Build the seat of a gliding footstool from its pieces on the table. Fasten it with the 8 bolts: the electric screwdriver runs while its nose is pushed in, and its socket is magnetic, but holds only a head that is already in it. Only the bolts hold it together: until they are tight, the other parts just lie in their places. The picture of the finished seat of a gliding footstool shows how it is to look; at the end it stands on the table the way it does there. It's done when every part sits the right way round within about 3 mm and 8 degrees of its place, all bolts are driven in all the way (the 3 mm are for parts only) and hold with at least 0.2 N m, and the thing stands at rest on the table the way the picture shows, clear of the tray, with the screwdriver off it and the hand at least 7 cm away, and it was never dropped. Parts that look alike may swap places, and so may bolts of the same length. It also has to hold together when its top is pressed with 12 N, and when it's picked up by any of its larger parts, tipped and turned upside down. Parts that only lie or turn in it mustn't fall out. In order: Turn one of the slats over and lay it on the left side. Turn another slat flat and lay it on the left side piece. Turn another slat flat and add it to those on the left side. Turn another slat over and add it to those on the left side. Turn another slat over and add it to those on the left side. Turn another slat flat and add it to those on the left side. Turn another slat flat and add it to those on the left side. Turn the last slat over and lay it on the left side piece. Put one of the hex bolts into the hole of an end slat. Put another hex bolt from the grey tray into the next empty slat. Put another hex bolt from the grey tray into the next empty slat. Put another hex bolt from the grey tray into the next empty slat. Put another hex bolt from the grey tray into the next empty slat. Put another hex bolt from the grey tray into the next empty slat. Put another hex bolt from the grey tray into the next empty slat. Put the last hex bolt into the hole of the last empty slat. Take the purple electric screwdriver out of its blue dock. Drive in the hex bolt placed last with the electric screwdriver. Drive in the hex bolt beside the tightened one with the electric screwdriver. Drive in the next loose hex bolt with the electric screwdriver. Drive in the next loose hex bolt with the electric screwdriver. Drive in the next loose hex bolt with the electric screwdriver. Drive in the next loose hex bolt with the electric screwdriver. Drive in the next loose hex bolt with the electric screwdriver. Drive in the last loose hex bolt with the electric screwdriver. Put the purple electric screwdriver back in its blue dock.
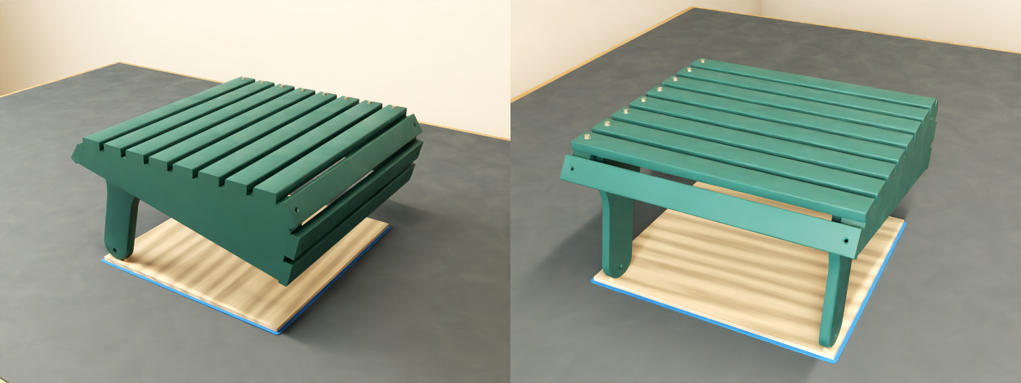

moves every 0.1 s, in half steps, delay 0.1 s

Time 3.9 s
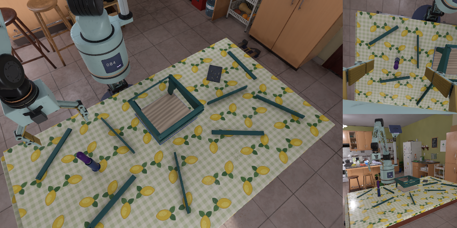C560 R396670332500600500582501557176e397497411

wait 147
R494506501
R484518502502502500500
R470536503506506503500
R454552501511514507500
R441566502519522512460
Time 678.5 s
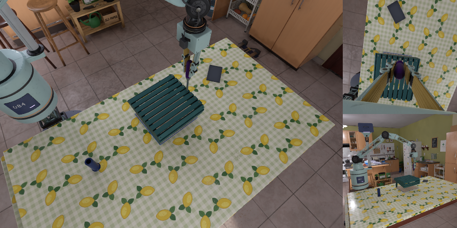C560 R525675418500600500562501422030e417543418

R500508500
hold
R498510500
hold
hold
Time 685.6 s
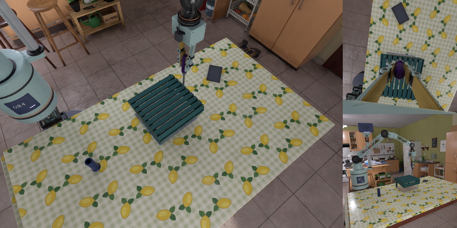C560 R520673425499600500562501422030e413538422

R500502500
R500502500
R500502500
R500504500
R500504500
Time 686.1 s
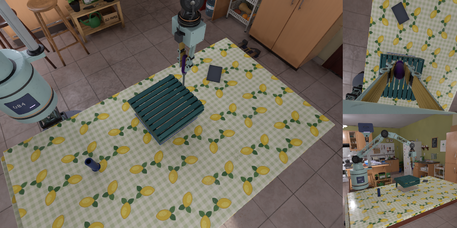C560 R520674425499600500562501422030e414539422

R500504498
hold
R500506500
R500506500
R500508500
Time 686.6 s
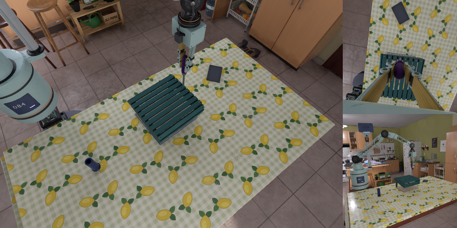C560 R520674425499600500562501422030e414539422

R500508500
R500510500
R500508500
hold
hold
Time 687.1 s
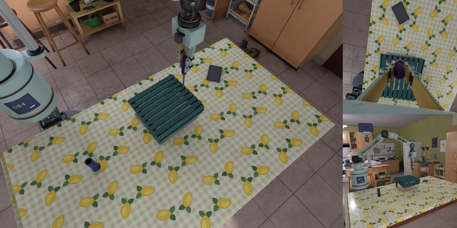C560 R520674425499600500562501422030e414539422

hold
hold
hold
hold
hold
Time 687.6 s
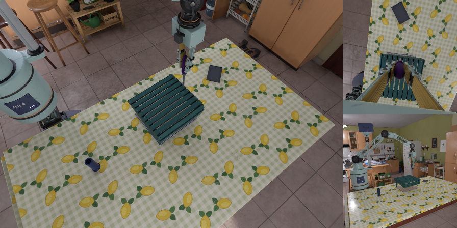C560 R520674425499600500562501422030e414539422

hold
hold
hold
hold
hold
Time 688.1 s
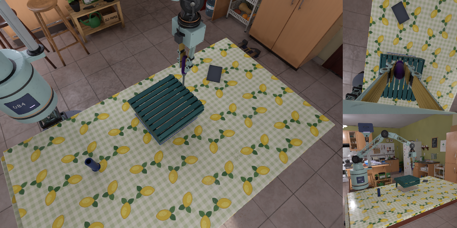C560 R520674425499600500562501422030e414539422

hold
hold
hold
hold
hold
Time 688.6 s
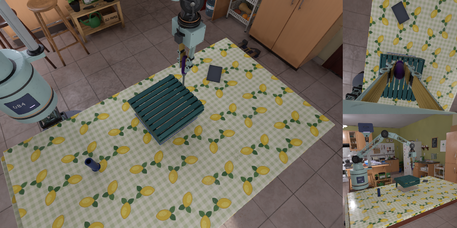C560 R520674425499600500562501422030e414539422

hold
hold
hold
hold
hold
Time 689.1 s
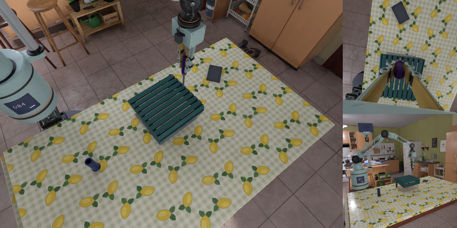C560 R520675425499600500562501422030e414539422

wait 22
R500506500
hold
R500508500
hold
hold
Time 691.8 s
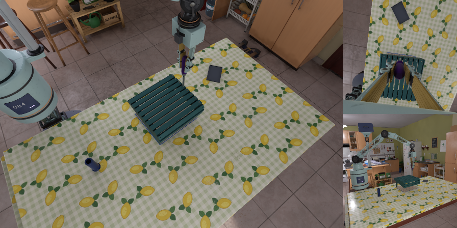C560 R520675425499600500562501422030e414539422

hold
hold
hold
R500508500
hold
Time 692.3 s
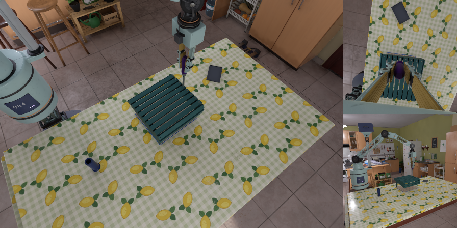C560 R520675425499600500562501422030e414539422

hold
hold
hold
R500508500
hold
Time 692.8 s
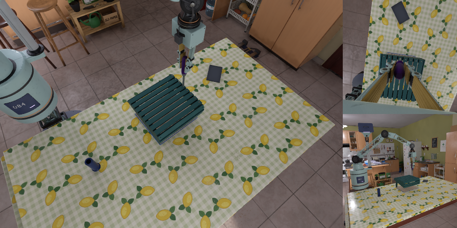C560 R520675425499600500562501422030e414539422

R498508498
hold
hold
R500508500
hold
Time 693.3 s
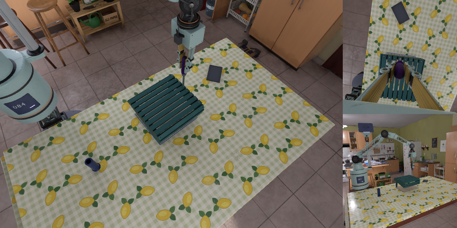C560 R520675424500600501562501422030e414539421

hold
R500508500
hold
hold
hold
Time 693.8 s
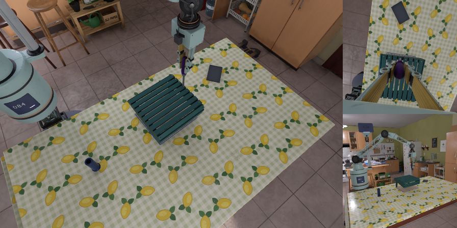C560 R520675424500600501562501422030e414539422

hold
R502508500
hold
hold
R500508500
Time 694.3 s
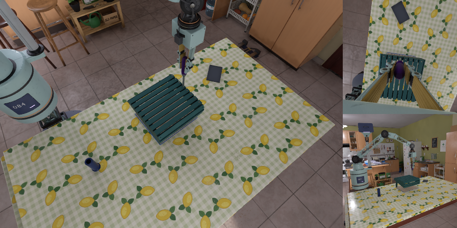C560 R520676425499600500562501422030e415540422

hold
hold
hold
R500508500
hold
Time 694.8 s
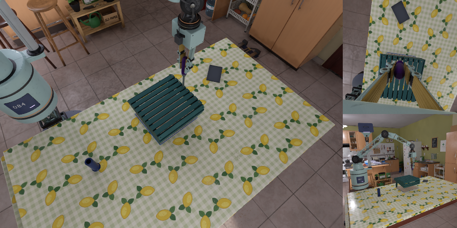C560 R520676425499600500562501422030e415540422

hold
hold
R500508500
hold
hold
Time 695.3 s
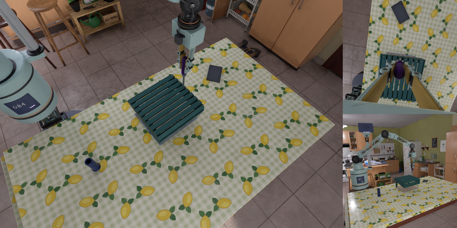C560 R520676425499600500562501422030e415540422

hold
hold
hold
hold
hold
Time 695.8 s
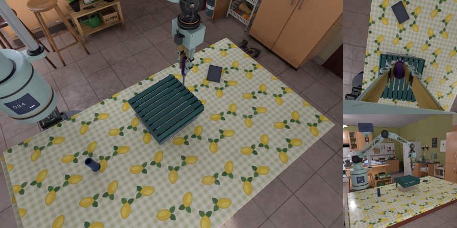C560 R520676425499600500562501422030e414540422

hold
hold
hold
hold
hold
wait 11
